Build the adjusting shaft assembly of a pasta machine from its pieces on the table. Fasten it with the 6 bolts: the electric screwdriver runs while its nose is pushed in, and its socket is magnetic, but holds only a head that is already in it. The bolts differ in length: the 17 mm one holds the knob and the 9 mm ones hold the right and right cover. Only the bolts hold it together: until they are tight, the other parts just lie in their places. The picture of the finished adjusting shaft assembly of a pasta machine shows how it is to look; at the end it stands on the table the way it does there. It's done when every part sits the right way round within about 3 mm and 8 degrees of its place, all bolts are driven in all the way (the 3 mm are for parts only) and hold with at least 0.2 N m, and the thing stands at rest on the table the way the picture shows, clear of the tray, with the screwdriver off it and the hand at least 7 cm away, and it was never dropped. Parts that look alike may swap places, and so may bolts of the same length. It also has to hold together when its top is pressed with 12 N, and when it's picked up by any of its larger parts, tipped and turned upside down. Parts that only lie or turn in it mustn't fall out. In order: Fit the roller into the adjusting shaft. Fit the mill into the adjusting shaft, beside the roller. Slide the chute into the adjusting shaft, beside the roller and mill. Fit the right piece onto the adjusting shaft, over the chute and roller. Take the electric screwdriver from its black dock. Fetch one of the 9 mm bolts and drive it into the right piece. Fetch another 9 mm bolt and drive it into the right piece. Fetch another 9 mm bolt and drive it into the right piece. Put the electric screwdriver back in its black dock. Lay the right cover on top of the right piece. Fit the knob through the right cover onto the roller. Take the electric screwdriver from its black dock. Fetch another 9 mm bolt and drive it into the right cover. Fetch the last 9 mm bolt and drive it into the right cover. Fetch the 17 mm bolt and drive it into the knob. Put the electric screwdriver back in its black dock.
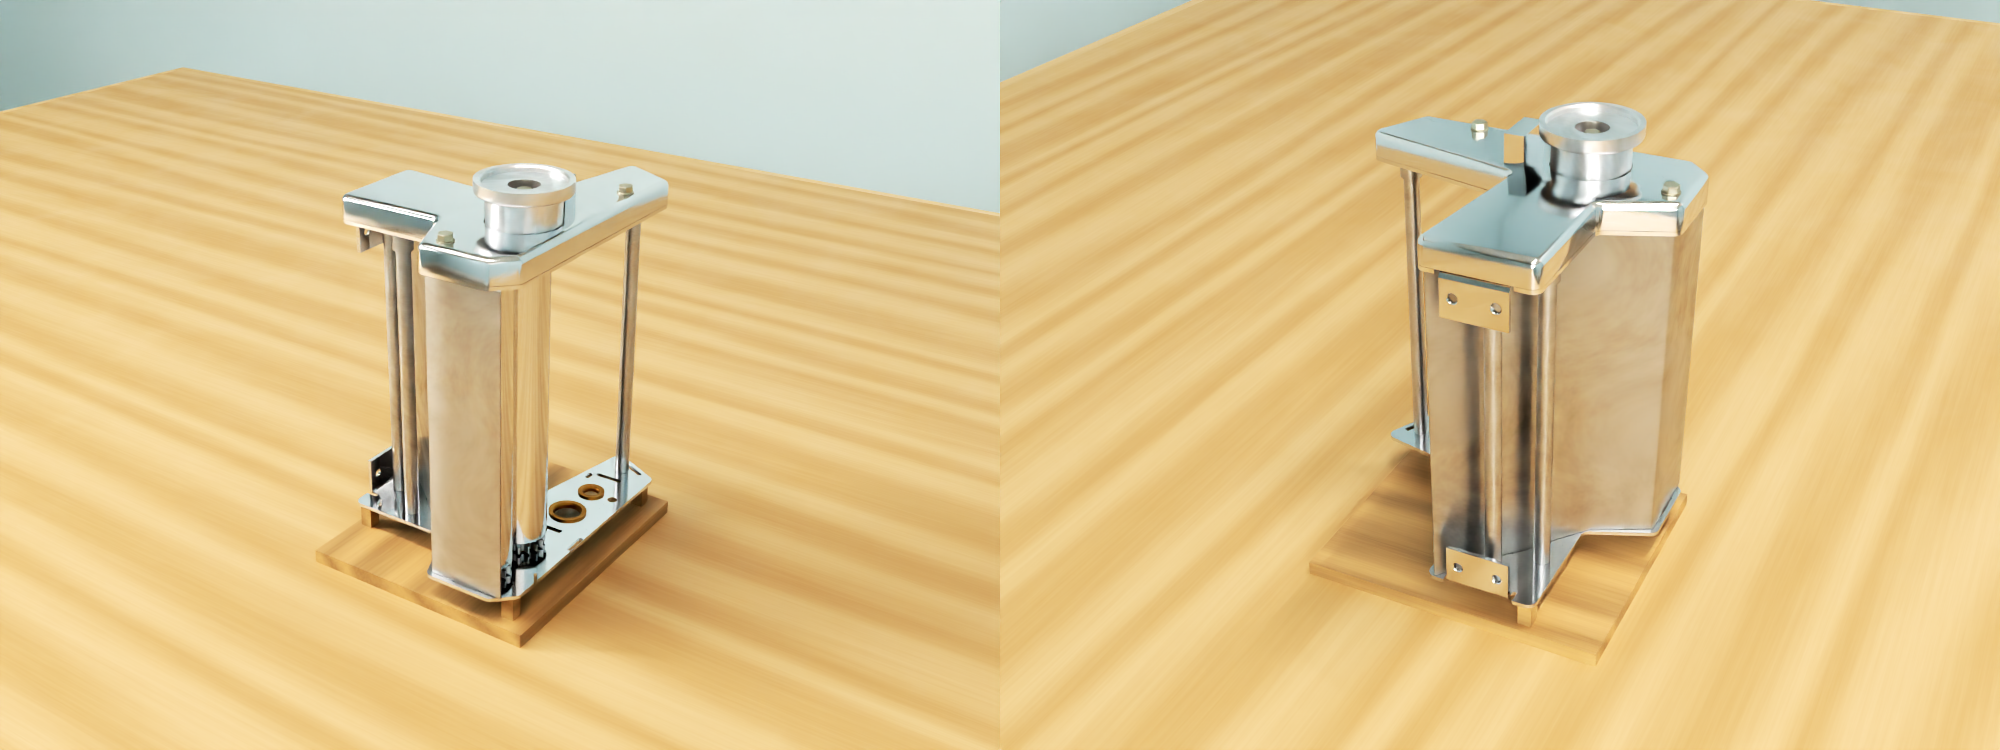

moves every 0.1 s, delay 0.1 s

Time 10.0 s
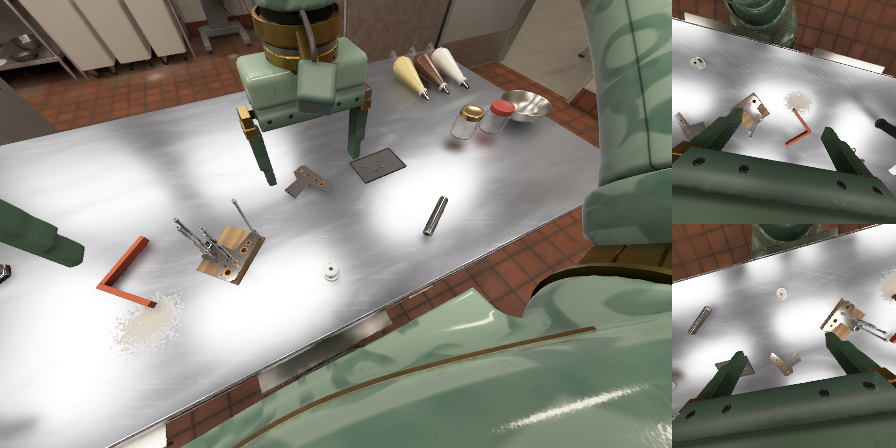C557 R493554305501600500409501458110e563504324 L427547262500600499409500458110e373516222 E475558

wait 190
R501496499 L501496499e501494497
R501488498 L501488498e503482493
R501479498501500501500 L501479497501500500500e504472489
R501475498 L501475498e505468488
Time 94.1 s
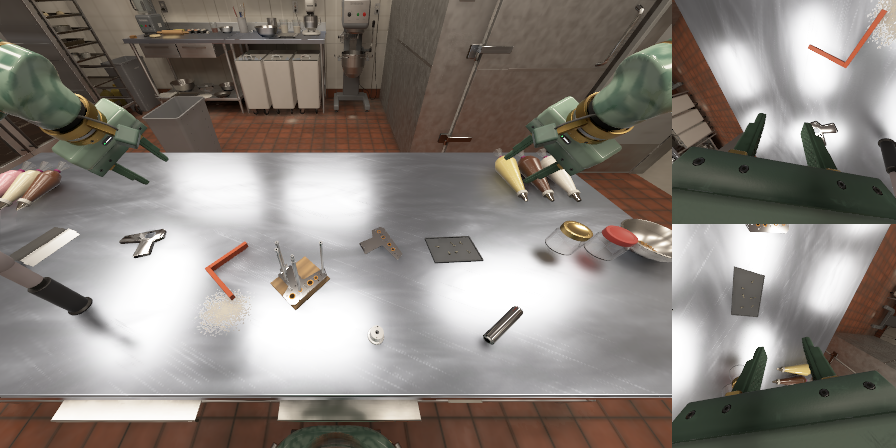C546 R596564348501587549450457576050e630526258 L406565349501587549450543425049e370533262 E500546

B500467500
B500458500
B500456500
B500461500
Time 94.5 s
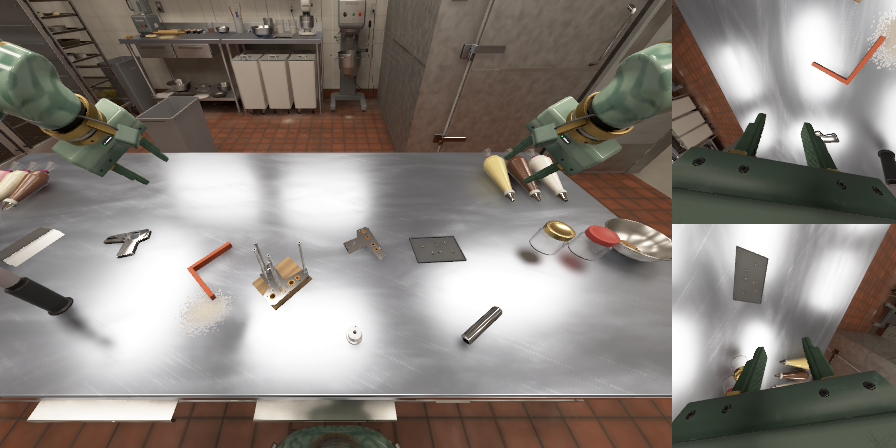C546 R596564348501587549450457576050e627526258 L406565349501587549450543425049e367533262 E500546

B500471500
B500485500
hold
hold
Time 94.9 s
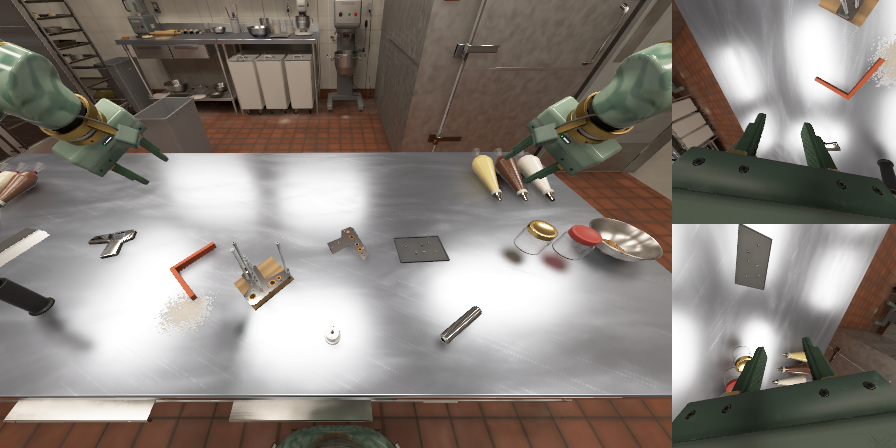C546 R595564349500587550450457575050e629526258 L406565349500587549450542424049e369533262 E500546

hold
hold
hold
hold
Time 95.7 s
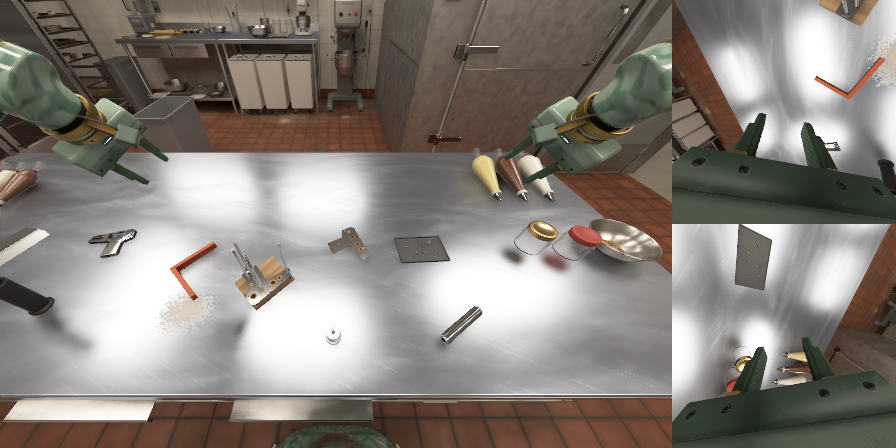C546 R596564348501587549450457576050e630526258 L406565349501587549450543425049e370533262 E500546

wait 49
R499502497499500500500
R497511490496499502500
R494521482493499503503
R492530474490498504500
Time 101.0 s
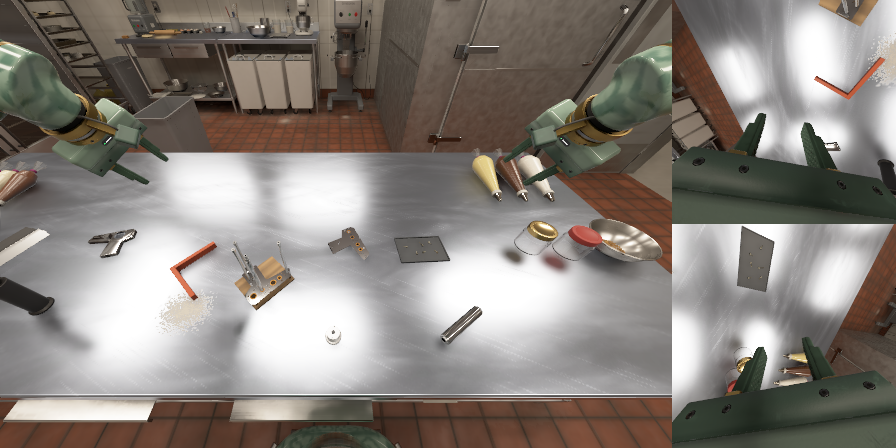C546 R595565348500587548450458576050e630527257 L406565349501587549450543425049e370533262 E500546

R490535468488498505496
R490537467487498506500
R490537468486497506500
R489537469486497506500
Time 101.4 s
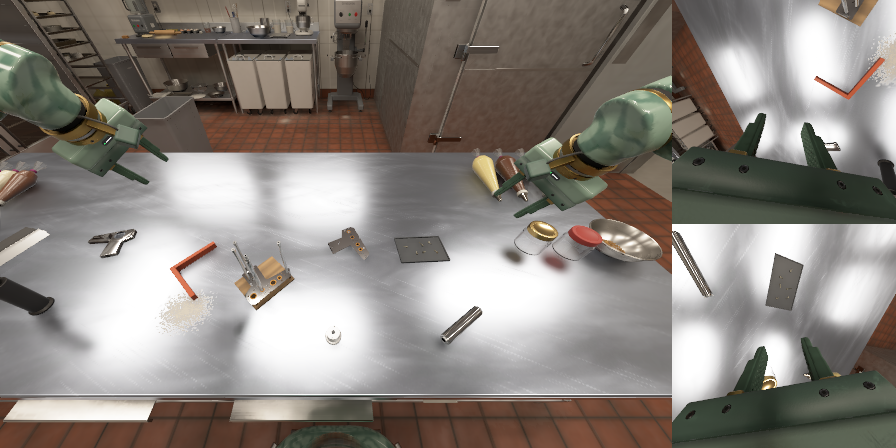C546 R591580335492594533451468581047e632531254 L406565349501587549450543425049e370533262 E500546

R488537468487497505500
R489538466487498505500
R489538465486498506497
R489538465486497506507
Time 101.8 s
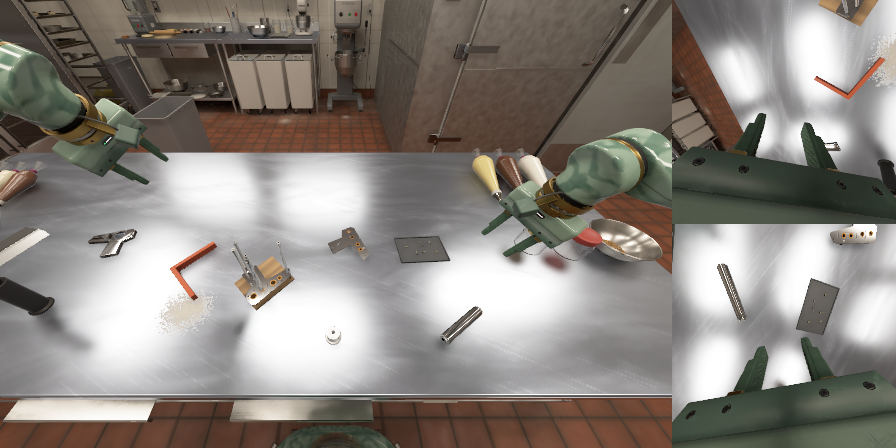C546 R586597321484598513450480584047e633536252 L406565349501587549450543425049e370533262 E500546

R489538465487497505500
R490536465487498505500
R490533467487498505500e499507503
R492527473489498504500
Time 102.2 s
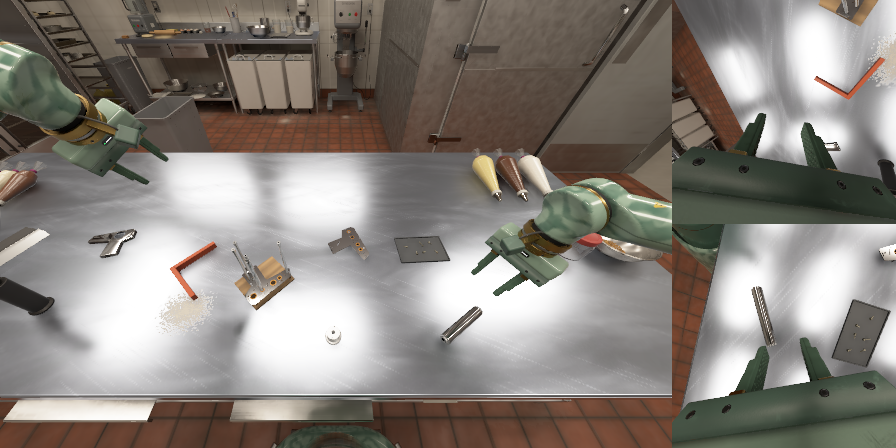C546 R581613306476597493448493585044e634540251 L406565349501587549450543425049e370533262 E500546

R494519481492499503503
R497510489496499502500
R499503496499499501495
R500500500500500500500
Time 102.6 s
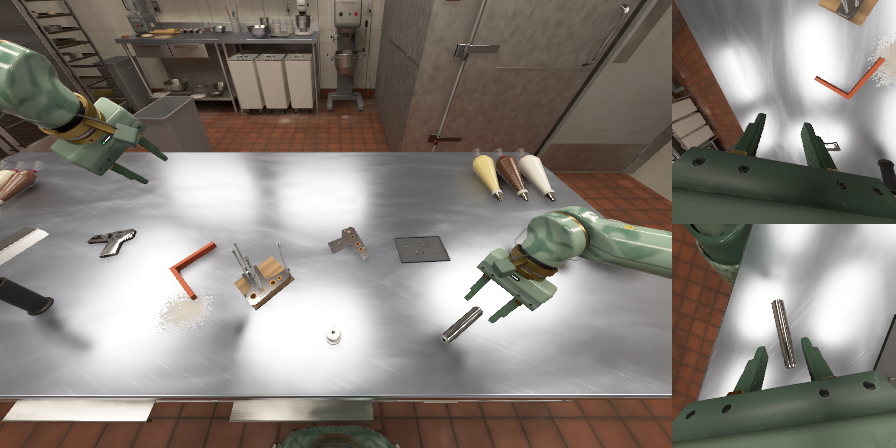C546 R579621298471594481446500584047e633542253 L406565349501587549450543425049e370533261 E500546

hold
hold
hold
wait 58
R500502499
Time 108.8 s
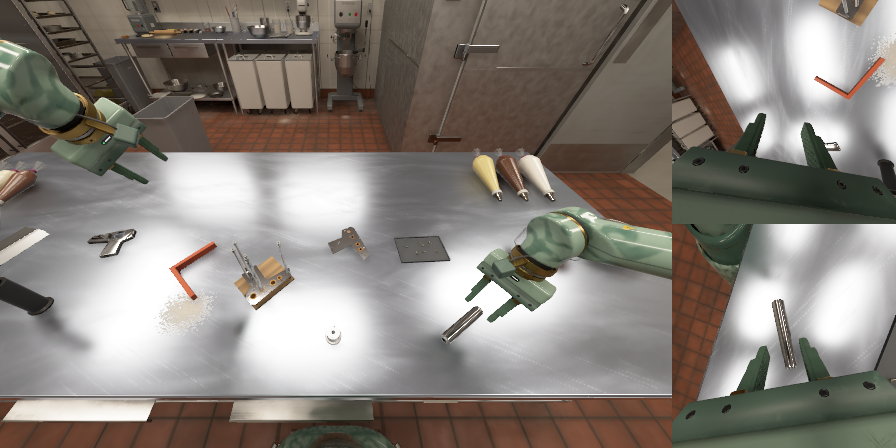C546 R579621298471594481446500584042e633542253 L406565349501587549450543425049e370533262 E500546

R499511499
R497520498
R497526497
R497526496500500501500
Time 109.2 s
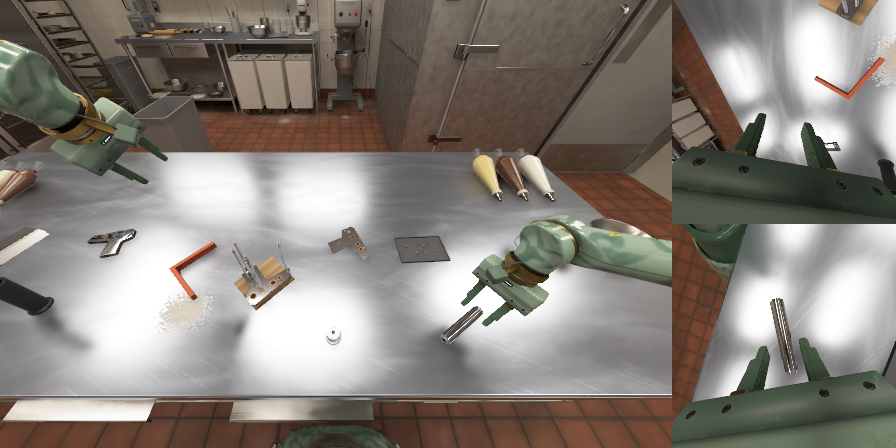C546 R578627297471594481446501584042e632543254 L406565349501587549450543425049e370533262 E500546

R497521497
R496516497
R496513497
R496511497
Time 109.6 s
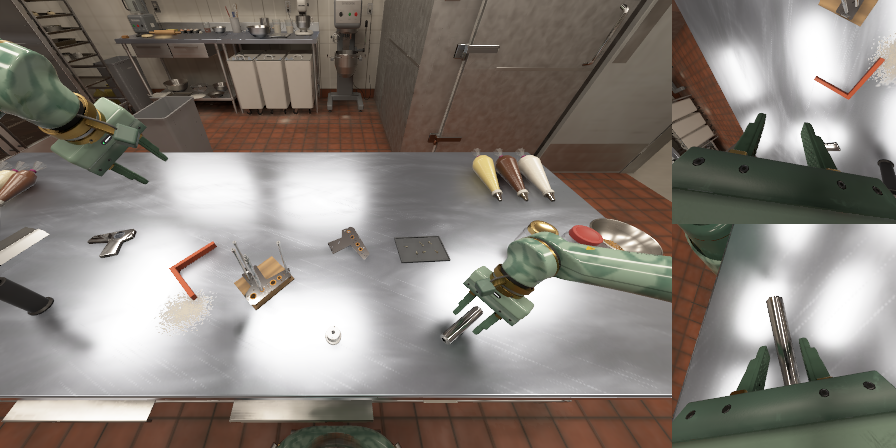C546 R576636296471594481446500584042e631547257 L406565349501587549450543425049e370533262 E500546

R498505498
hold
hold
R500500500500500500460
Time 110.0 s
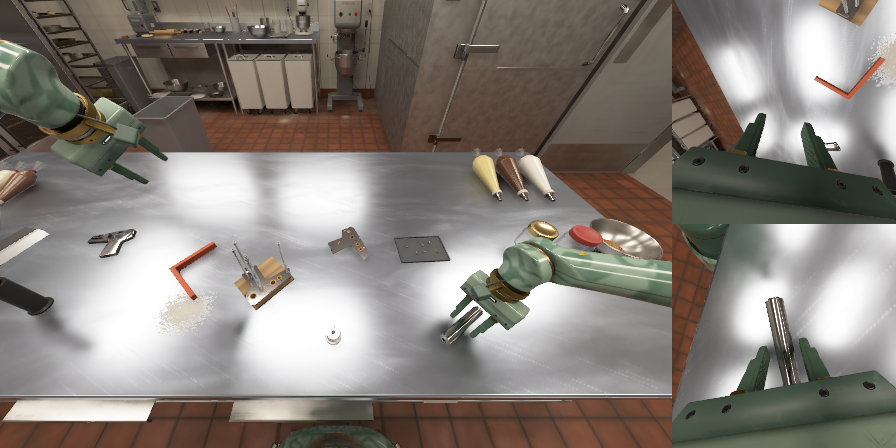C546 R576638295471594481446500584042e631548258 L406565349501587549450543425049e370533262 E500546

R500500500500500500460
R500500500500500500472
R500500499
hold
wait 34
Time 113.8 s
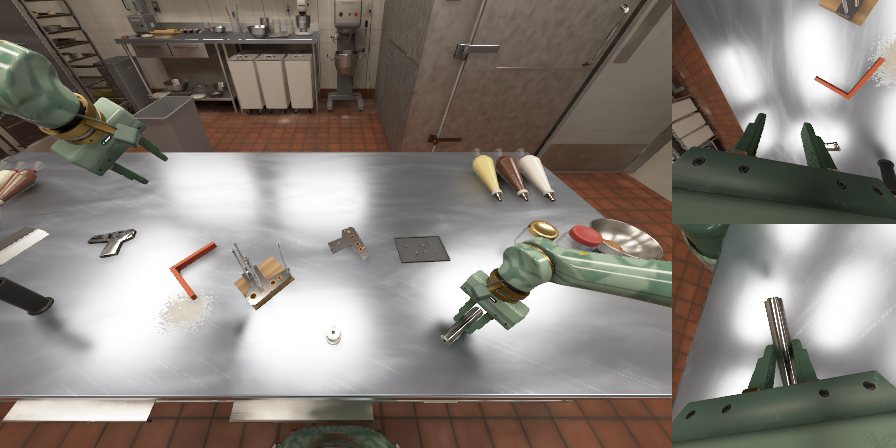C546 R576638295471594481446500584024e631548258 L406565349501587549450543425049e370533262 E500546

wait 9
R500498500 L501500499
R500489500 L507500498499502499500
R499477500 L513500497497504498500
R500463501 L518500495496505498500
R498456501 L520500494496505497503
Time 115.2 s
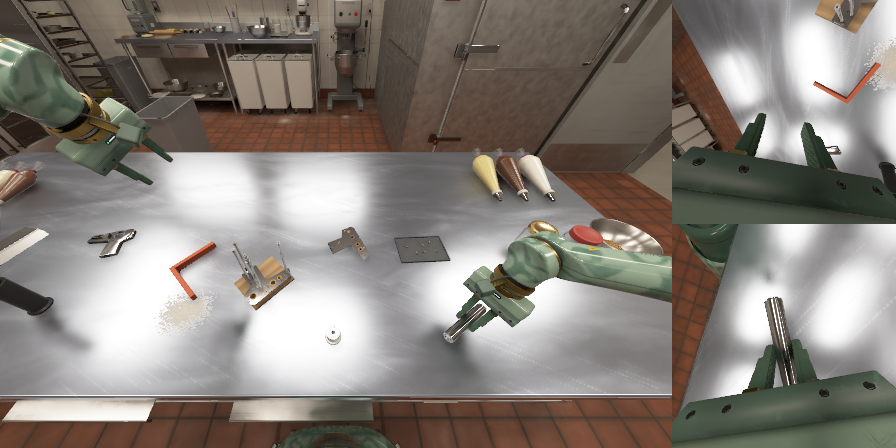C546 R575632295471594481446500584024e631547256 L409565348504589546448541425049e370532262 E500546

R488455504500502504500e503485495 L524501493496506497500
R475461508499505508500 L528502492495507496495
R463471514498507511500 L529502492494508496500
R456482518498508513500 L528501492494508495500
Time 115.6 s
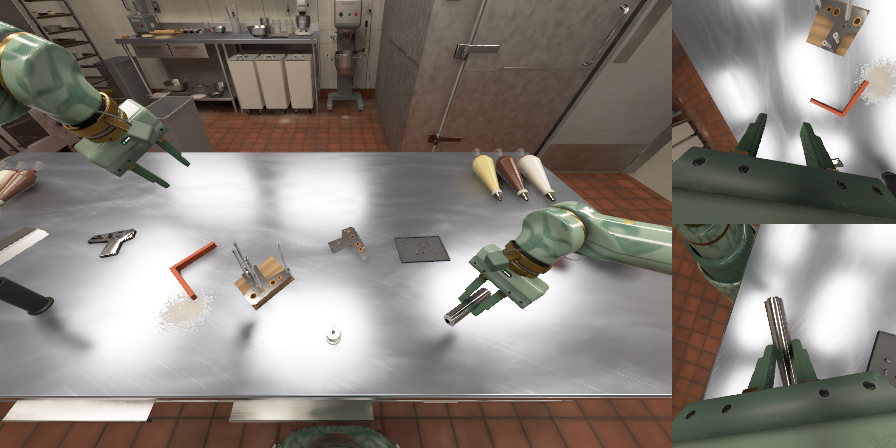C546 R569615298463591482450497587024e633541254 L420565345512591539443539428047e372532266 E500546

R451486519498509515500 L528501493495508495500
R449486518498509516500 L528501492495508495500
R448485518498509516500 L528500492495508495500
R448485518498509516500 L528500492495508495503
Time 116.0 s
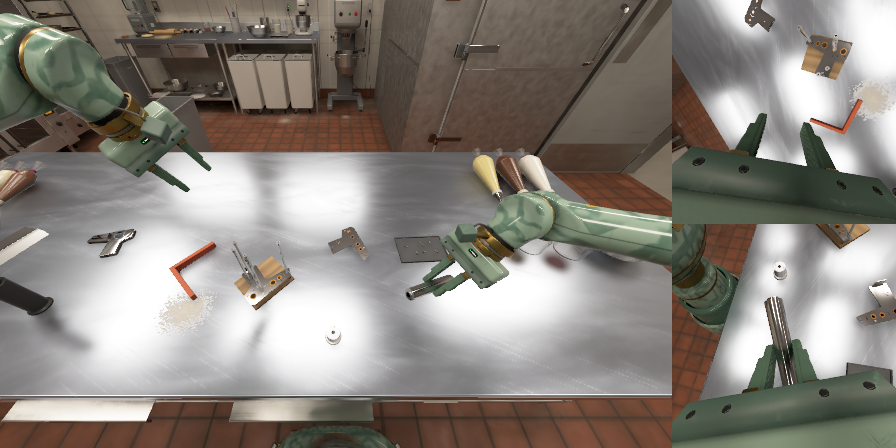C546 R548609306443581485463491592024e628544263 L432566342522593530437537432047e375532270 E500546

R449485517497509516500 L528500492495508495500
R450485517497509516500 L528500492495508495494
R451486518497509516500e482514519 L528500493496508495500
R452486519497508516500 L528500493496508495497
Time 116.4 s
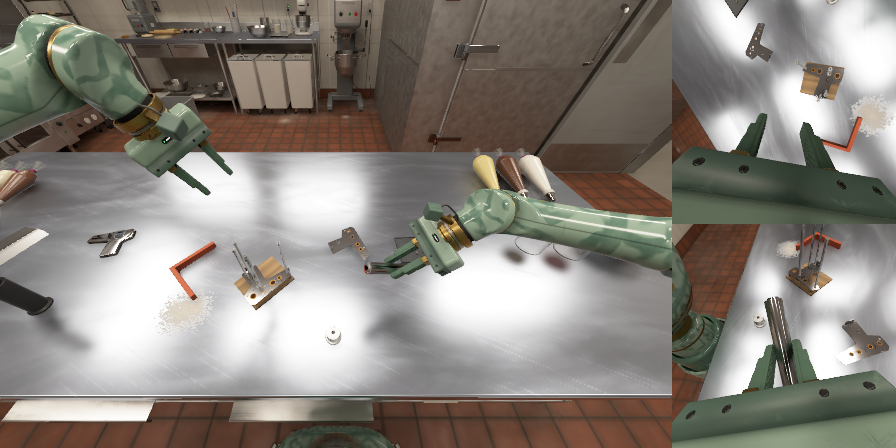C546 R526603314425565490477488597024e622549272 L444566339532593520432537436044e379532275 E500546

R453485519496507516500 L528500493496508494500
R453484518496507517500 L529500493496508494500
R452483518496508517500 L528499493496508494500
R451483519496507517500 L528499492496508494500
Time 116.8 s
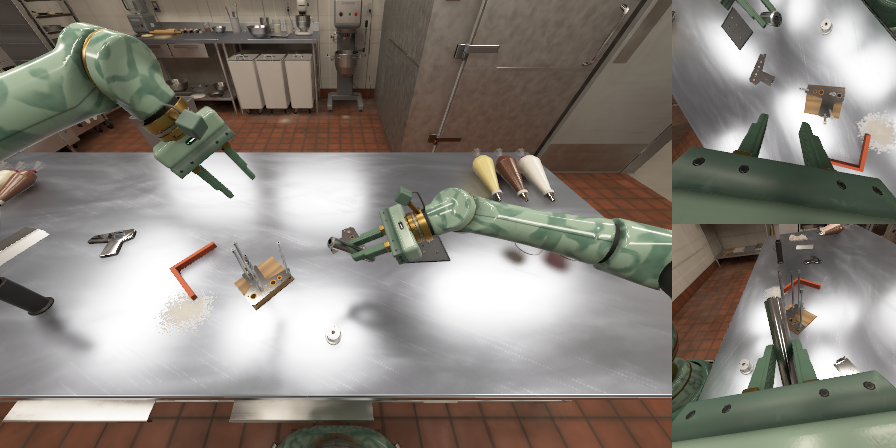C546 R506598322411546495490490599024e613557280 L456566336541591510428539443044e383534280 E500546

R451484518495506516500 L524500492497507495503
R453485517495506516500 L521500493497506495500
R461487515496506514500 L518500494498505496496
R471490512497504511500 L516499494498504496500
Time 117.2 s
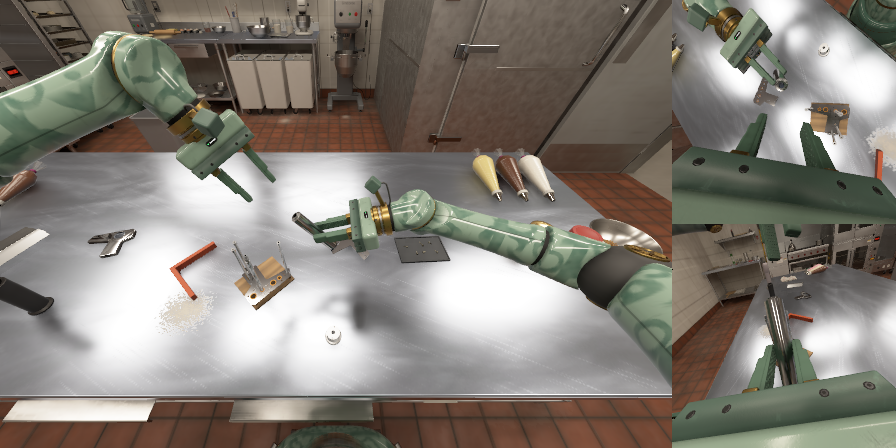C546 R486591330403525500499497600024e599568286 L466567333548588501425541448046e388535284 E500546

R485494507499503506500 L509499496
R495497502 L503499498
R500498500 L501499499500501500500
R500499499500500501500
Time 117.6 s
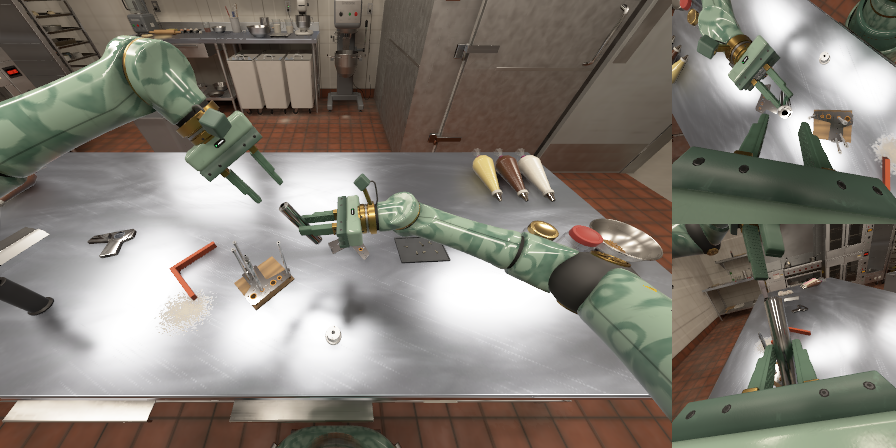C546 R481589333402518503503498600024e593573287 L469567332550587499425543449042e389536286 E500546

hold
hold
hold
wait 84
L500500499499498500500
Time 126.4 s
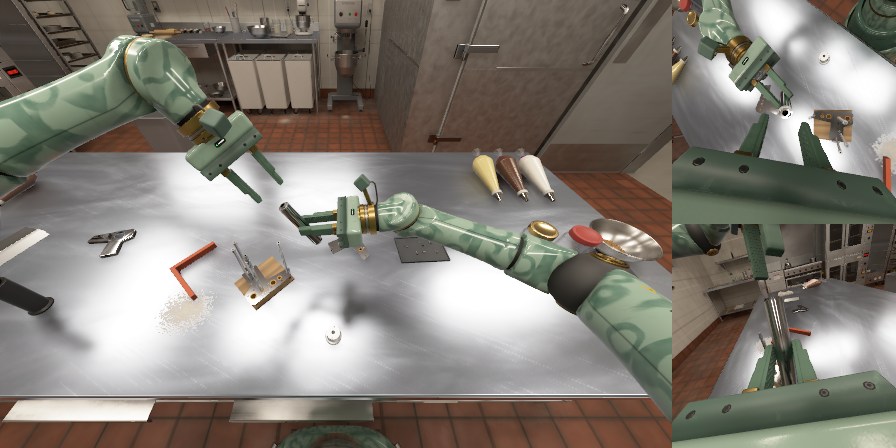C546 R481590333402517503503498600024e593574287 L469566332550587499425543450042e390536286 E500546

L500501498498495500500
L502506498498495499500
L507514498499496499500
L511518499
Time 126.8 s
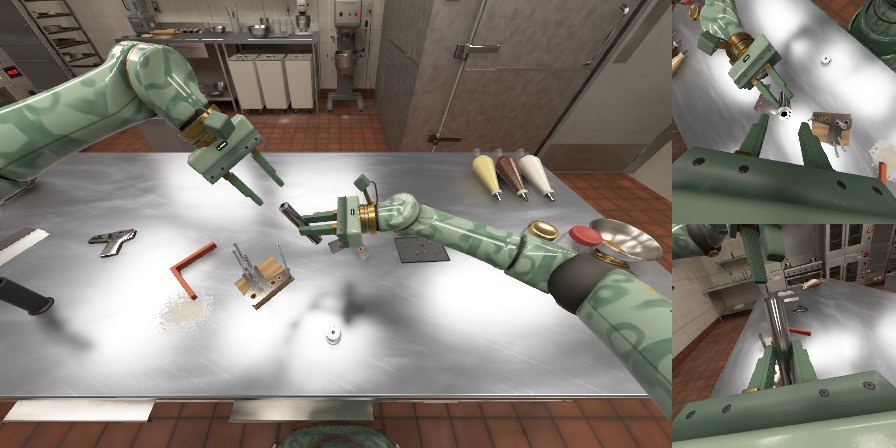C546 R481590333402517503503498600024e593574287 L469568332550586499428542445042e389537286 E500546

L511517499
L509514499
L507512499
L506511499
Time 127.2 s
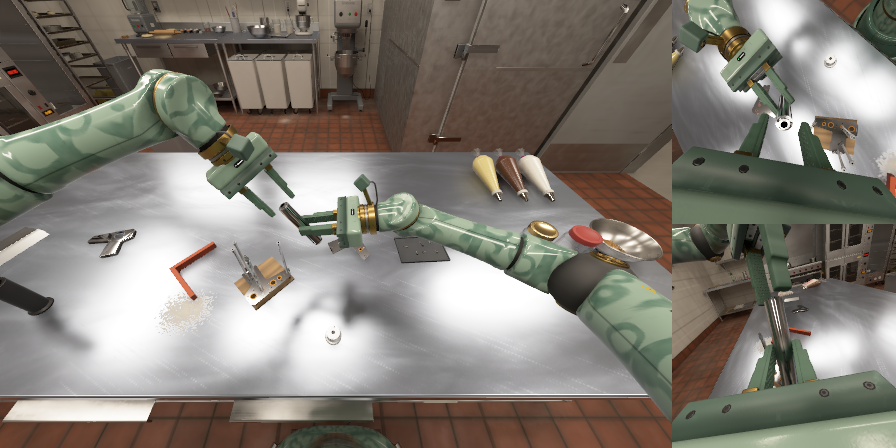C546 R481590333402517503503498600024e593574287 L474576332551586500429542444042e391541287 E500546

L507511500
L506509500
hold
hold
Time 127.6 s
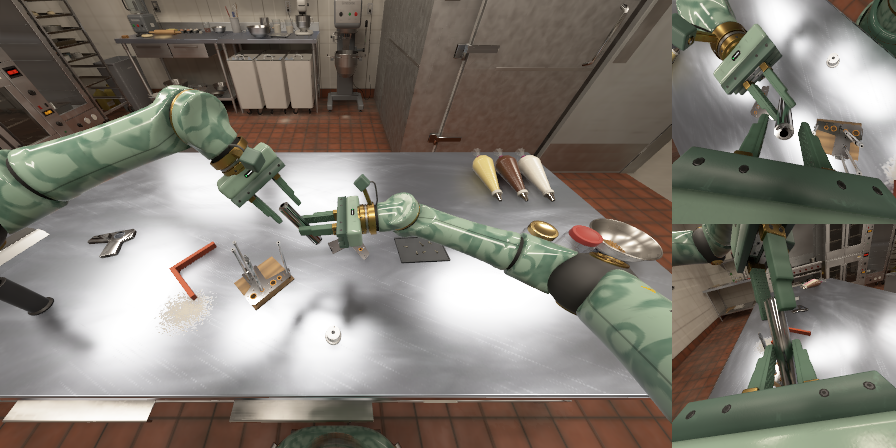C546 R481590333402517503503498600024e593574287 L476580332551586500429542444042e392543288 E500546

L500499499500500500460
L500499499500500500460
L500499499500500500476
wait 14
R500499499500500500518
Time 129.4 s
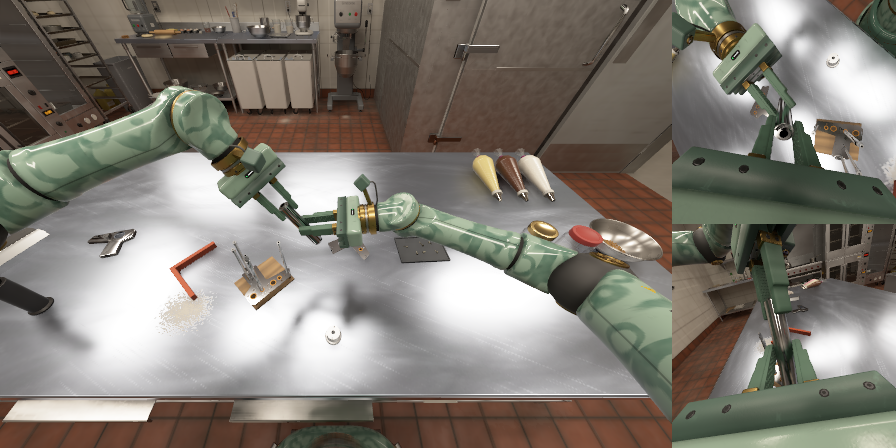C546 R481590333402517503503498600024e593574287 L476580332551586500429542444024e392544288 E500546

hold
hold
hold
R501500500
R509498500
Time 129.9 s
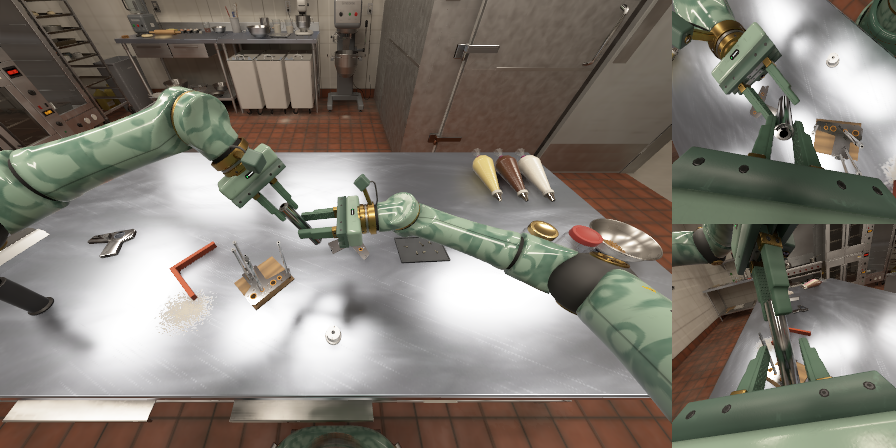C546 R481589333402517503503498600042e593573287 L476580332550586500428541444024e393544288 E500546

R520495500
R530493499e522492491
R536493499
R540492500498501497500
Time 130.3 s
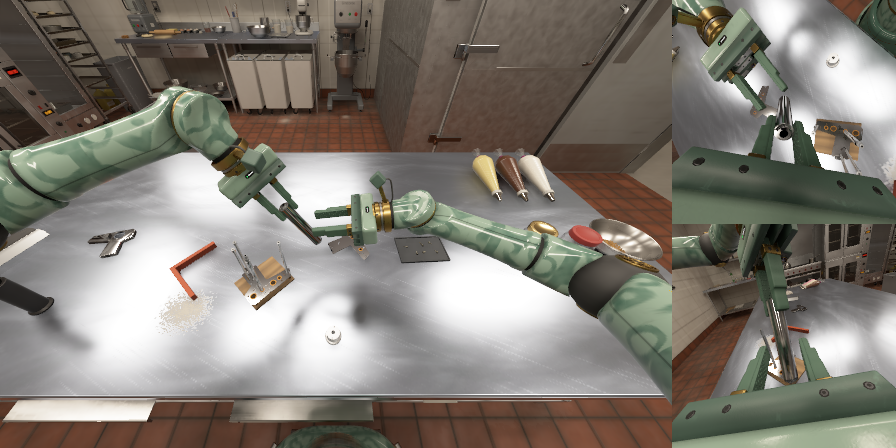C546 R490588333402517503503498600042e598572284 L476580332550586500429541444024e393544288 E500546

R544492501496503494500
R547490504494505490500
R549490506492507488500
R550489508492509487500 L499498499498497500500
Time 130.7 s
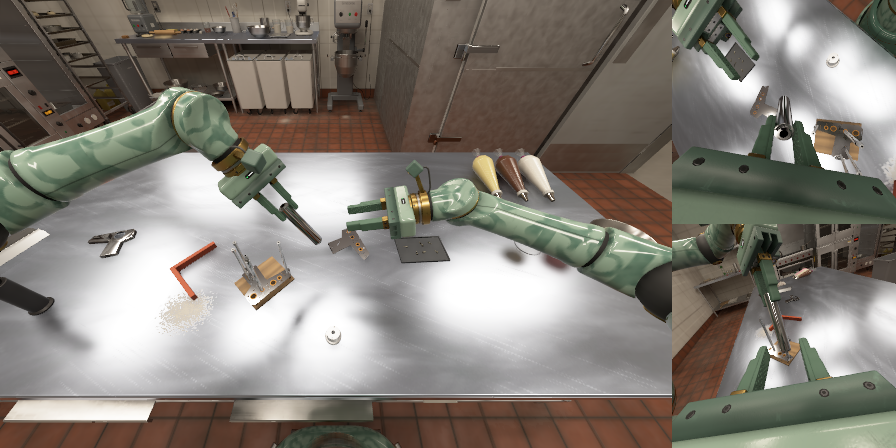C546 R509584334404528508509504599042e611564279 L476580332550586500429541444024e392544288 E500546

R550490508492509486500 L498497499496493501500
R549490508492509486500 L497495498494489502500
R549490508492510486500e517468485 L497494496492485502500
R550490508492511486500 L496495496491483502500
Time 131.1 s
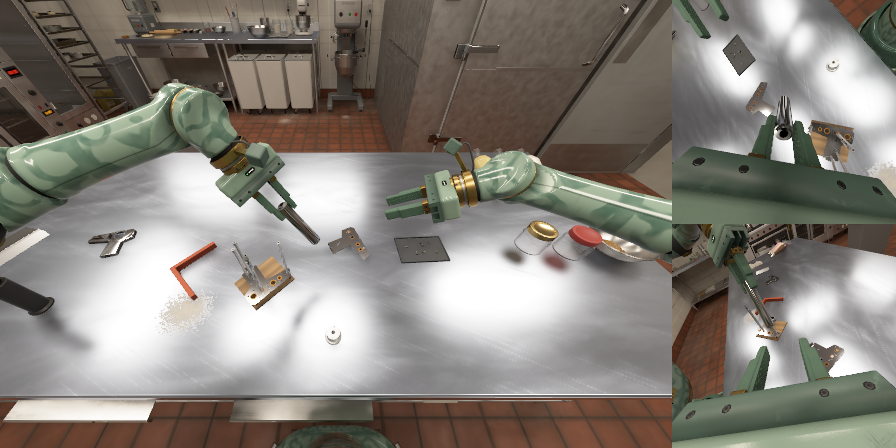C546 R530581337413547516524513596042e621550272 L476579332548588500435535433024e393543288 E500546

R552489508492511487500 L495494497491483501500
R553489509493512487500 L496494497491484501500
R552488509494512487500 L496494496492484502500
R552488508494512487500 L496494496492483502500
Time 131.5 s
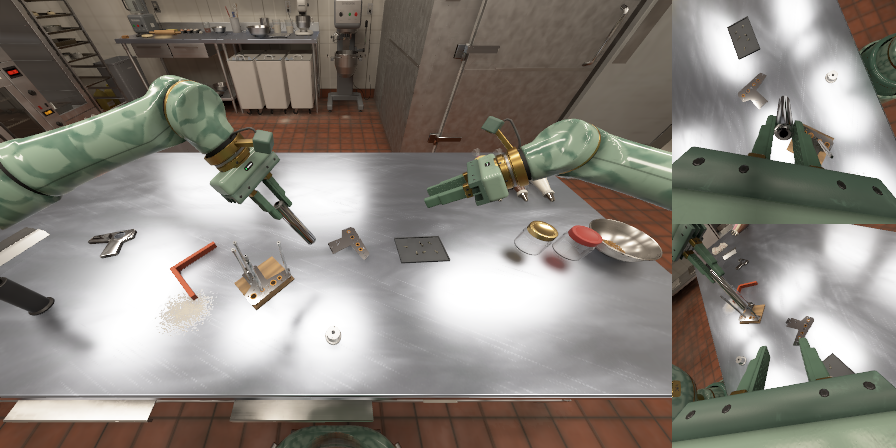C546 R552576341427564524543517589042e627540265 L474578331546589499453523415024e392542288 E500546

R551488507494513487500 L496494497492483502500
R552488507494514487500 L496495498491483502500
R552488508495514487500 L496495497492483502500
R552488509496514487500e501485495 L496494497492483502500
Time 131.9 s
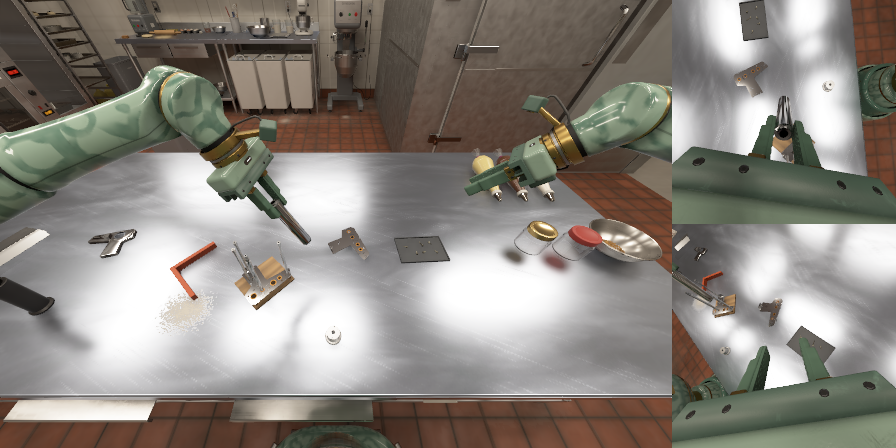C546 R574572344444578530562515577042e630534260 L472576330542591499476510404024e392540288 E500546

R552488509496514488500 L495494496492482502500
R546489507497512489500 L495495496493482502500
R536493505497510491500 L496496497493483502500
R522494504498507494500 L497494498493483502500
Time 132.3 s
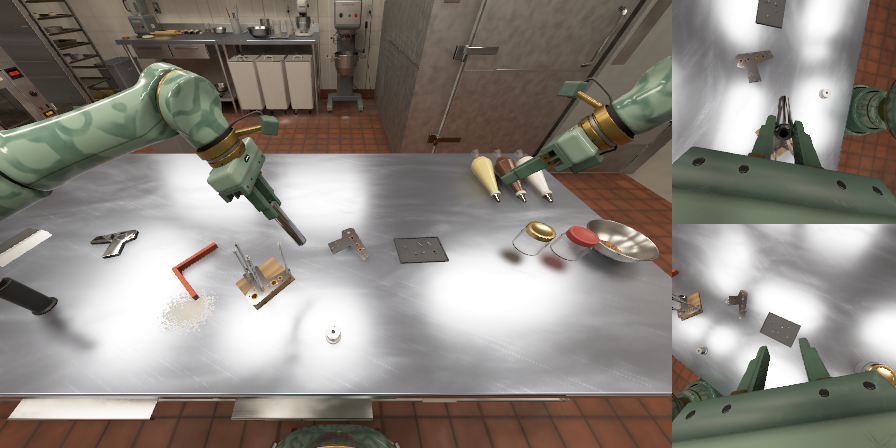C546 R594569348463586534577508564042e630531259 L471576329539592500502499400024e391539288 E500546

L496494498493482502500
L496494496493482502500
L496494496493483502500
L496494496493483502500
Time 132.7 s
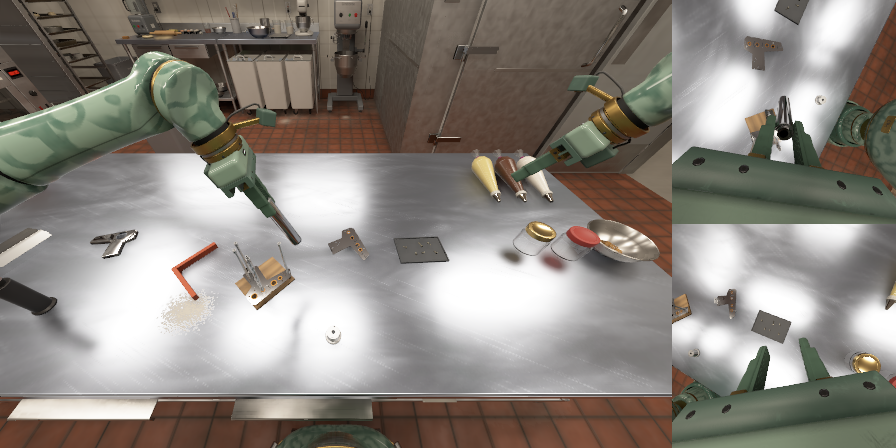C546 R598568348468588534580506560042e630530259 L469574329535594499528489405024e392538288 E500546

L496494497494482502500
L496494496494482502500
L495494496494482502500
L495494497494482503500
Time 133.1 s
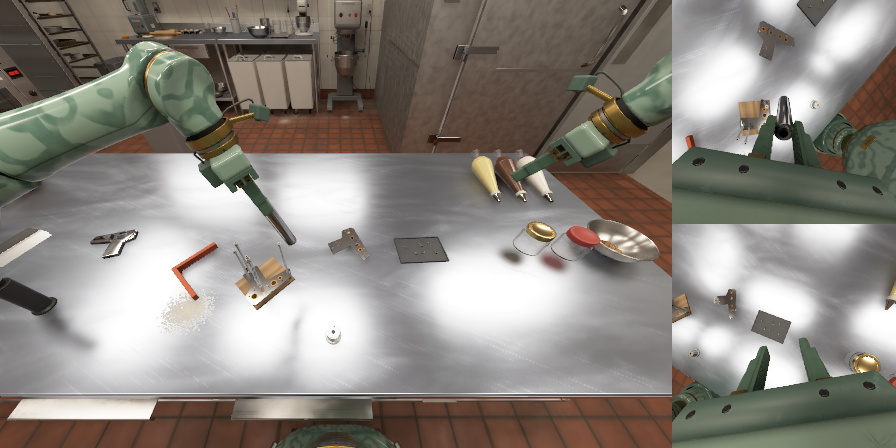C546 R598568348468588534580506560042e630530259 L467572327532595499552482417024e391537288 E500546

L496494497495482503500
L497494497495482502500
L496494497495482502500
L496495497495482502500
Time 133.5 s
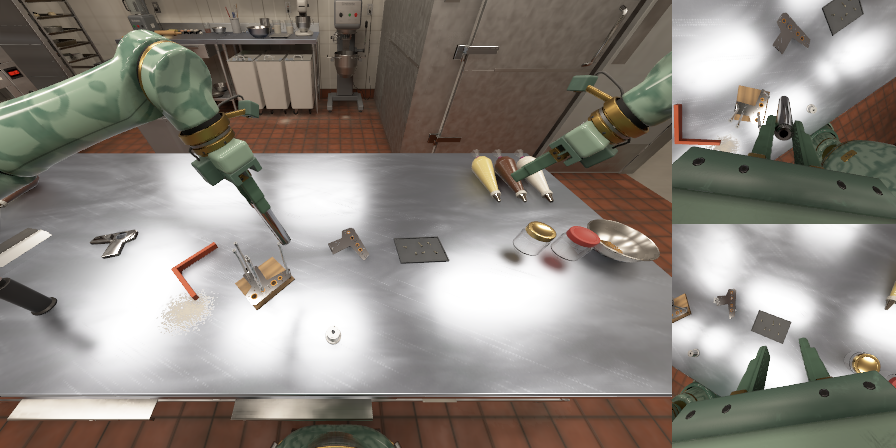C546 R598568348468588534580506560042e630530259 L466570327528596500573479435024e391535288 E500546

L496495497495482502500
L496494497495482502500
L496494497495482502500
L496494496495481502500
